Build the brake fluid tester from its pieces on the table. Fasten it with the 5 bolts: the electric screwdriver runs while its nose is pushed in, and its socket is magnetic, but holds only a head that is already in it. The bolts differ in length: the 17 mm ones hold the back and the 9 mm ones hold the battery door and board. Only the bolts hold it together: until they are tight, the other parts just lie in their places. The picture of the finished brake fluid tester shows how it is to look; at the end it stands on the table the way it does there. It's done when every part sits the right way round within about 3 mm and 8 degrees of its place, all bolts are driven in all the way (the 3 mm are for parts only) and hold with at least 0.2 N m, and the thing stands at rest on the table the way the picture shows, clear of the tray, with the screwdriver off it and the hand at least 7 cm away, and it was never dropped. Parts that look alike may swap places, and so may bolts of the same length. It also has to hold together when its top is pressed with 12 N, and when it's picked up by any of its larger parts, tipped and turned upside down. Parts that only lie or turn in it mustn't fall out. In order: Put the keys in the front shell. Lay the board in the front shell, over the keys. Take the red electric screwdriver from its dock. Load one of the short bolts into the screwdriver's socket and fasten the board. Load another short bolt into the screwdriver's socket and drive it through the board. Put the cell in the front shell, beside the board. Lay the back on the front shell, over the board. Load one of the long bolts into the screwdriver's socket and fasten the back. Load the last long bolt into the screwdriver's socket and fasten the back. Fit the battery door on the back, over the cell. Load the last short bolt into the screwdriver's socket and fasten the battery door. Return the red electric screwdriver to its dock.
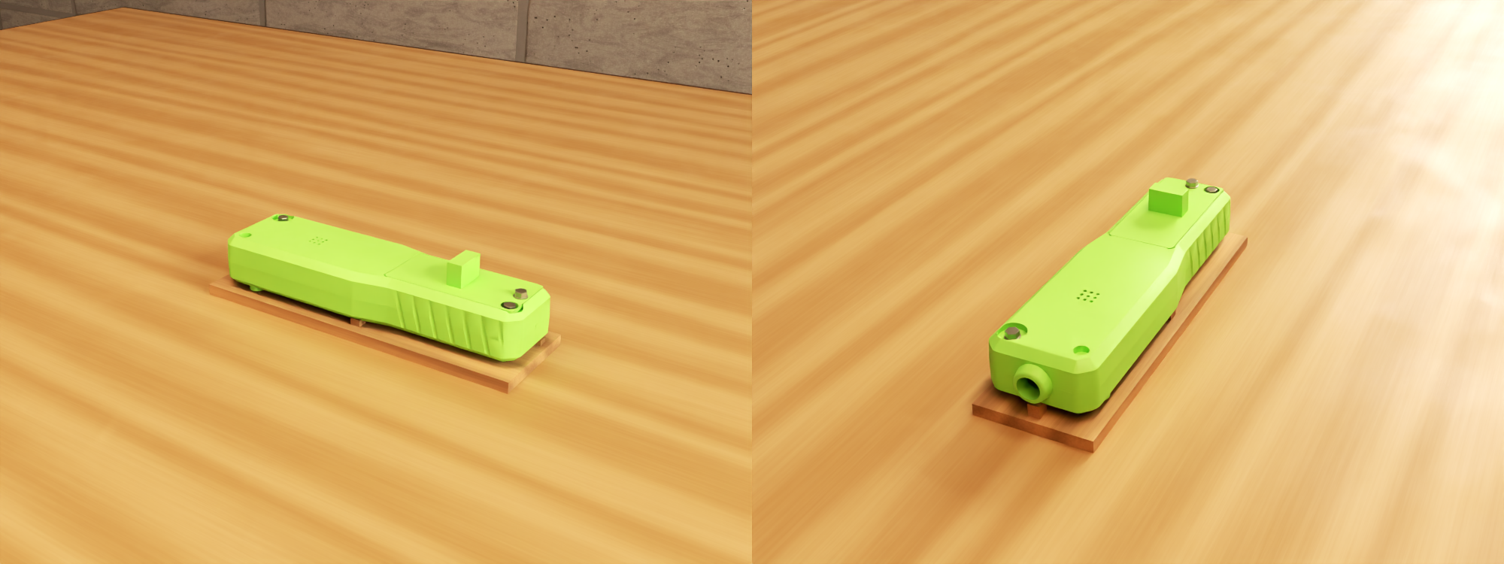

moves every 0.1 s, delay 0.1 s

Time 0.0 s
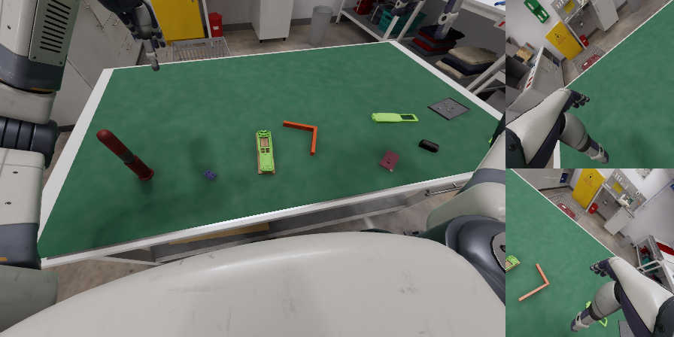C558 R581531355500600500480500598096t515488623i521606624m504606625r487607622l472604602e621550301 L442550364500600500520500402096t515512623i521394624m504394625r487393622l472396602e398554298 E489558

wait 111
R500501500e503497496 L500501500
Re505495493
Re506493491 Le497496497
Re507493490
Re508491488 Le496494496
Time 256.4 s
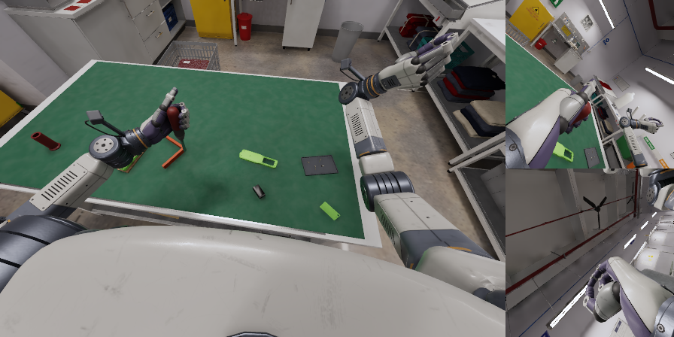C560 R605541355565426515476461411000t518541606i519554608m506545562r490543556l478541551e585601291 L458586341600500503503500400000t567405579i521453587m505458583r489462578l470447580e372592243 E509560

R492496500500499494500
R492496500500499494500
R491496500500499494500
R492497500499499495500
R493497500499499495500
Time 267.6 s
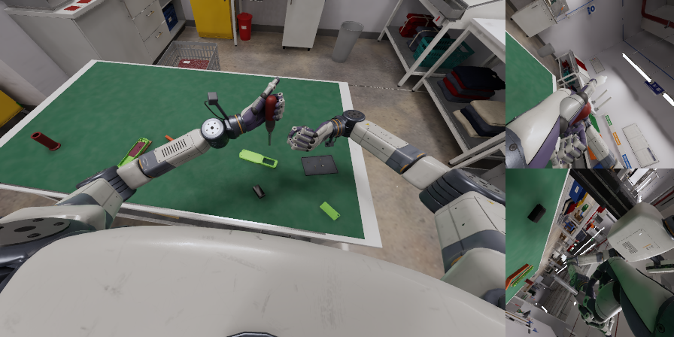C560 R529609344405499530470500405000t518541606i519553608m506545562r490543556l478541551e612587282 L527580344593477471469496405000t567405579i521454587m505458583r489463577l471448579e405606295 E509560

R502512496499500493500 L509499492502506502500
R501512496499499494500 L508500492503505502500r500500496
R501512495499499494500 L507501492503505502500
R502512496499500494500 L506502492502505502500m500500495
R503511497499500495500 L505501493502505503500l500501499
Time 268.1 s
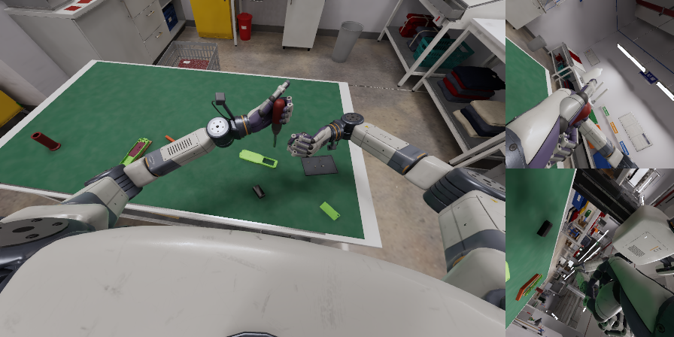C560 R530616341405509529471502404000t518541606i519553608m506545562r490543556l478541551e614585281 L531581340590480461460499408000t567405579i521454587m505459582r489463577l471449579e407606297 E509560

R503512497499499495500 L504501493503505503500
R503511496499499495500 L503501495503504502500r500500496
R502509497499500496500 L503501496502504502500m500500494
R502507497499500497500 L502500496501503502500
R501505498500500498500 L501500497
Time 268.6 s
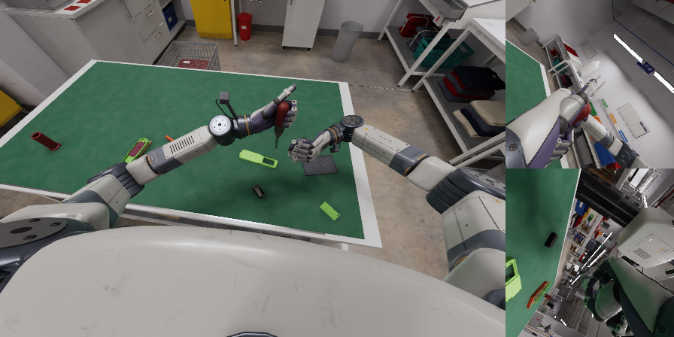C560 R531622340406517529471502404000t518541606i519553608m506545562r490543556l478541551e614585281 L533582336587485454453500412000t567405579i521454587m505459582r489463576l471449579e408604299 E509560

L500500499501501501500r500500496
R500500500500500499500
R500500500
hold
hold
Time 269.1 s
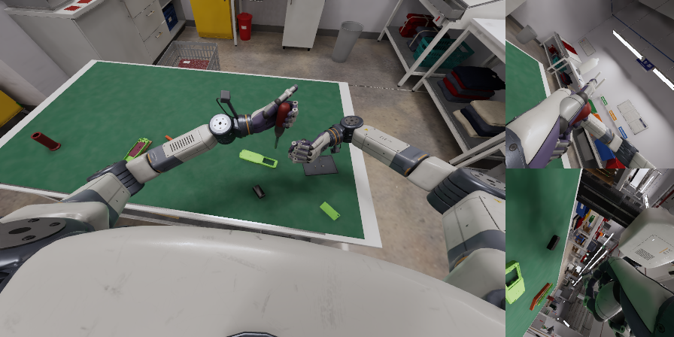C560 R531623340406519528472503404000t518541606i519553608m506545562r490543556l478541551e614585281 L533582336587485453452501412000t567405579i521454587m505459582r489464576l471449579e408604299 E509560

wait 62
Ri503485490
hold
hold
hold
hold
hold
hold
hold
hold
hold
hold
hold
hold
hold
hold
hold
hold
hold
hold
hold
hold
hold
hold
hold
hold
hold
Ri503486490
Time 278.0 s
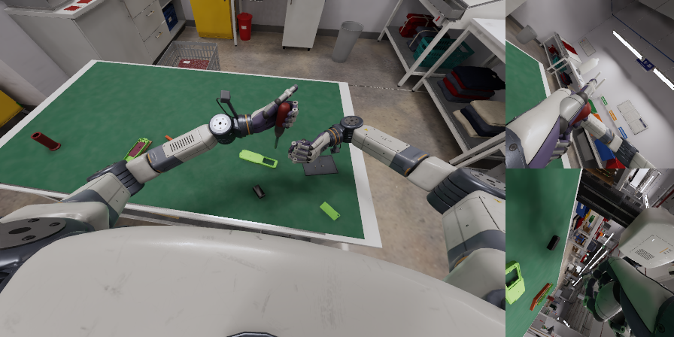C560 R531623340406519528472503404000t518541606i519553608m506545562r490543556l478541551e614585281 L533582336587485453452501412000t567405579i521454587m505459582r489464576l471449579e408604299 E509560

R498501501t502514489i502488492
R495502502t501512491i502490494
R490505503t501511492i501491495
R485507504t501510493i501492496
R482509505i501493496
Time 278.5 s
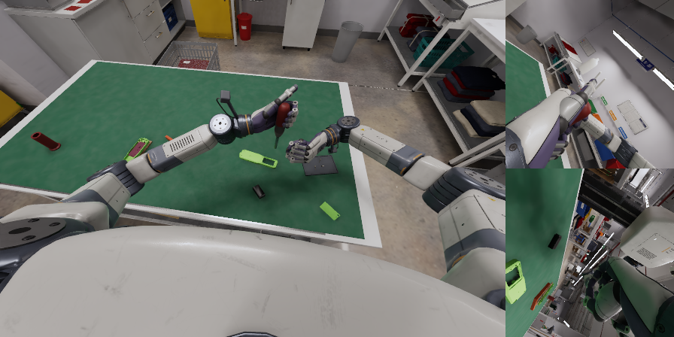C560 R527625341406519528472503404000t518541606i519553608m506545562r490543556l478541551e611586283 L533582336587485453452501412000t567405579i521454587m505459582r489464576l471449579e408604299 E509560

R481509505t501509493
R482507505i501494496
R484506504t501508494
R488504503i501494497
R492502502
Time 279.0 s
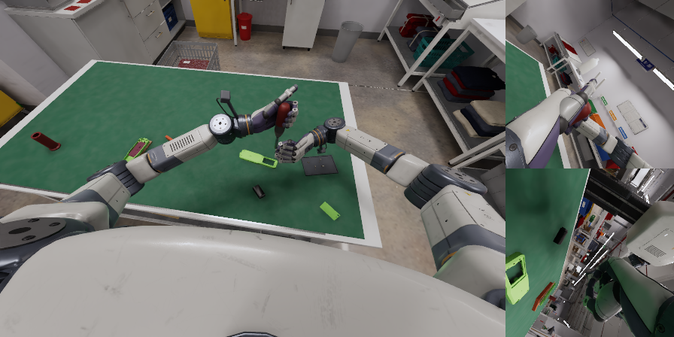C560 R519628343406519528472503404000t518541606i519554608m506545562r490543556l478541551e605589287 L533582336587485453452501412000t567405579i521454587m505459582r489464576l471449579e408604299 E509560

R496500502
hold
R500500500
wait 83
L500500500500499500500
L500500500500497500500
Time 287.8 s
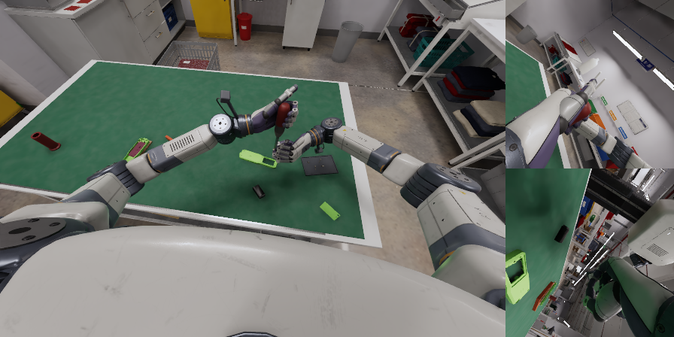C560 R518628344406519528472503404000t518541606i519554608m506545562r490543556l478541551e604589287 L533582336587485453453501412000t567405579i521454587m505459582r489464576l471449579e408604299 E509560

L500499501500494500500
L501499503501490500500
L501499504500486500500l500501499
Ri501495497 L502499505500484500500e492482511
L501498506500483499500r500500496e496483512
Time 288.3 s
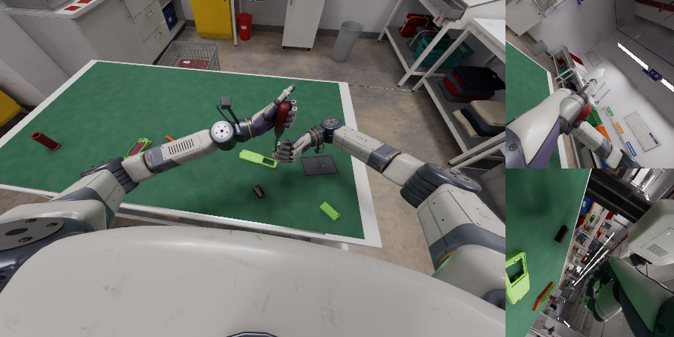C560 R518629344406519529472503404000t518541606i519554608m506545562r490543556l478541551e604589287 L534582339594484471471501404000t567405579i521454587m505459582r489464576l471449579e405600301 E509560

L502500505500483500500
L501499504501485500500
L501500503501489500500i501501494
L500500501500493500500
L500499500r500500496
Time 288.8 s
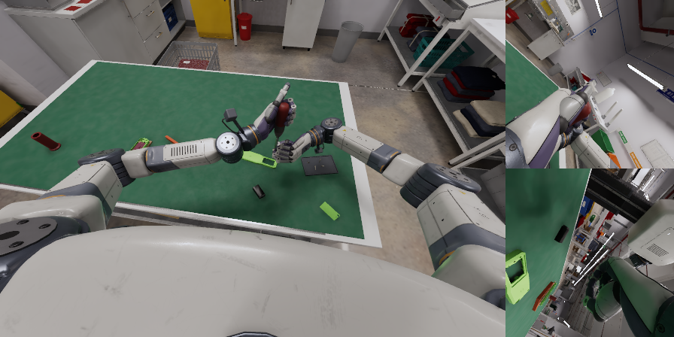C560 R518629344406519528472503404000t518541606i519554607m506545562r490543556l478541551e604589287 L535582342598483492492502400000t567405579i522454587m505459582r489464576l471450579e406597304 E509560

L500499500i500501494
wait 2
Ll500501499
hold
Lr500500496
hold
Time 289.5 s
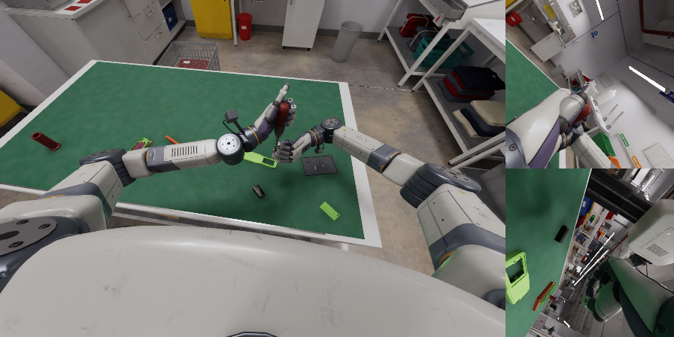C560 R518629344406519528472503404000t518541606i519554607m506545562r490543556l478541551e604589287 L535582342598483494494501400000t567405579i521455587m505459582r489464576l471450579e406597305 E509560

Lm500500494
hold
hold
Lr500500496
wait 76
R501499500
R502498500499501500500
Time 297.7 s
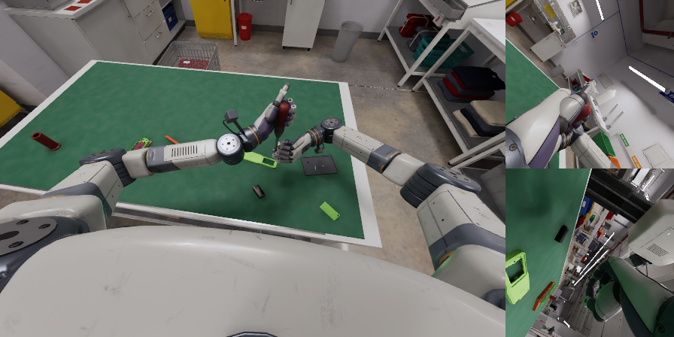C560 R518629344406519528472503404000t518541606i519554607m506545562r490543556l478541551e604589287 L535582342598483494494501400000t567405579i521455586m505460582r489464575l471450578e406597305 E509560

R503497500
R503497500499501500500
R503496500
R501497500
hold
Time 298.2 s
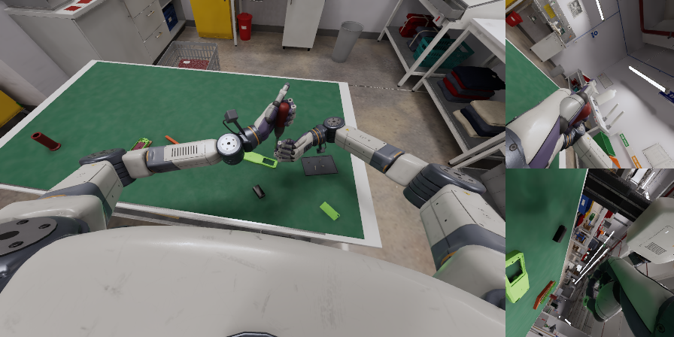C560 R519627344407520529470502405000t518541606i519554607m506545562r490543556l478541551e606589287 L535582342598483494494501400000t567405579i521455586m505460582r489464575l471450578e406597305 E509560

R499499500
hold
hold
R500499500
hold
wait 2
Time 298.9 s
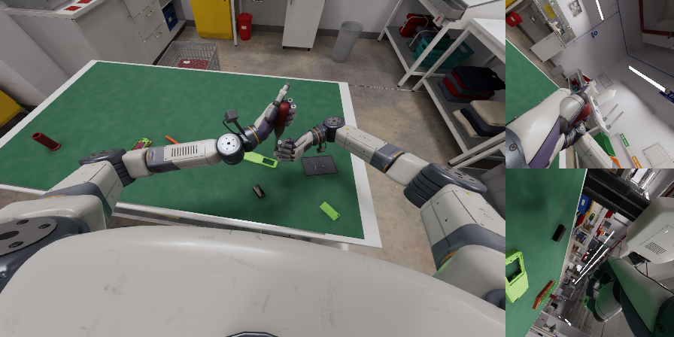C560 R519627344406520529470502405000t518541605i519554607m506545562r490543556l478541551e606588287 L535582342598483493494501400000t567405579i521455586m505460582r489464575l471450578e406597305 E509560

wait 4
R500499499
hold
hold
R500499500
hold
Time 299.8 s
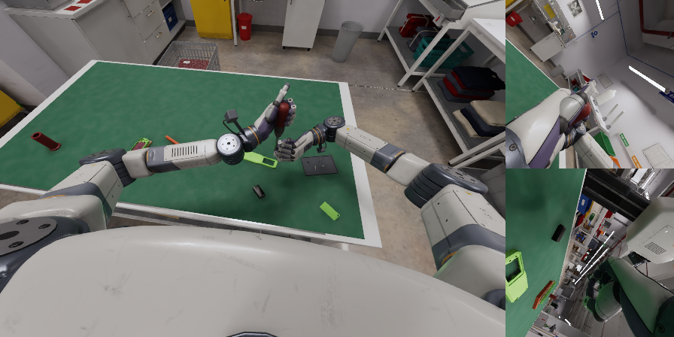C560 R519626344406520529470502405000t517541605i519554607m506545562r490543556l478541551e606588286 L535582342598483493494501400000t567405579i521455586m505460582r489464575l471450578e406597305 E509560

hold
hold
hold
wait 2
R500500499
R500501499
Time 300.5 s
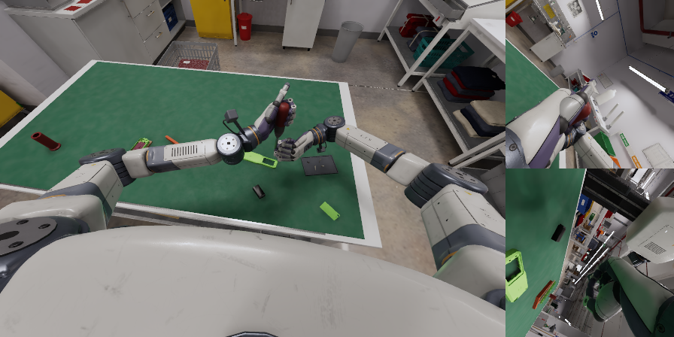C560 R519626344406520529470502405000t518541605i519554607m506545562r490543556l478541551e606588286 L535582342598483493494501400000t567405579i521455586m505460582r489464575l471450578e406597305 E509560

hold
R499502500 Ll500501499
hold
Lr500500496
hold
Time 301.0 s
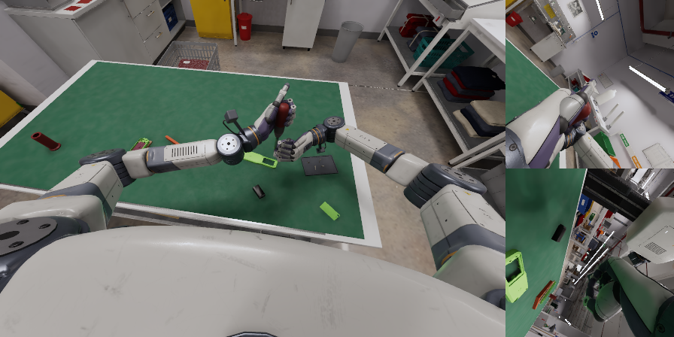C560 R519627344406520529470502405000t517541605i519554607m506545562r490543556l478541551e606589286 L535582342598483494494501400000t567405579i521455586m505460581r489464575l470451578e406597305 E509560

Ri501494498
Lr500500496
hold
R500500500
hold
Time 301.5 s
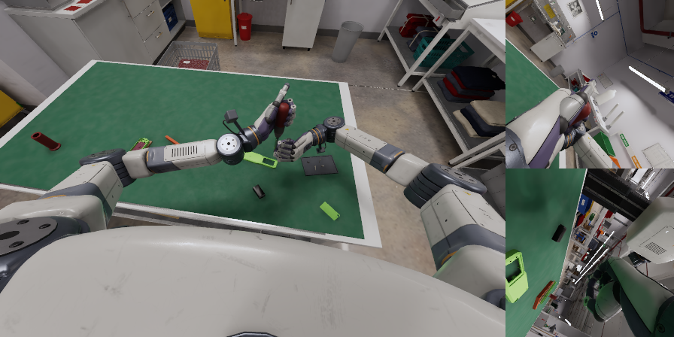C560 R519627344406520529470502405000t517541605i519554608m506545562r490543556l478541551e606589286 L535582342598483494494501400000t566404579i521455586m505460581r489465575l470451578e406597305 E509560

hold
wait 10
Rt502507495
hold
hold
Ri501494497
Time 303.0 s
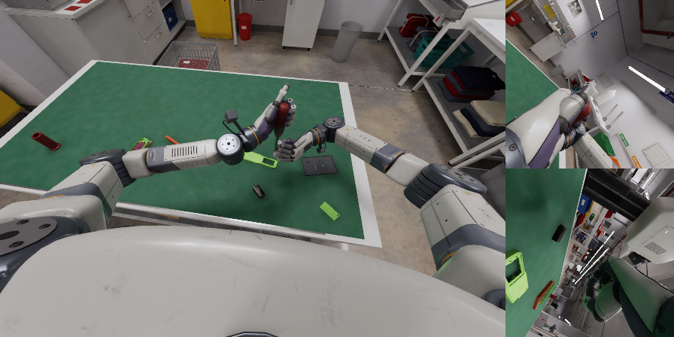C560 R519627344407520529470502405000t517541605i519554608m506545562r490543556l478541551e606589286 L535582342598483493494501400000t566404579i521455586m505460581r489465575l470451578e406597305 E509560

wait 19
Rt502507495
hold
hold
hold
hold
R500499500
Rt501504497i501497498
Rt500501500i500499500
